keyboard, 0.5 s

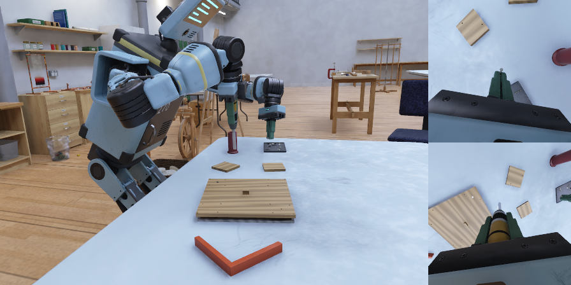R 51 168 980, 5 97 24, 30 -24 92, 30. L 217 304 1282, -12 93 -35, -59 22 78, 2. Base. Camera 385, -1 24 97, 100 4 0

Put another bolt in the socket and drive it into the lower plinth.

R> d59 r32 w54 i15 l5 x30 L> a45 r29 s100 k14 q22 j19 x2
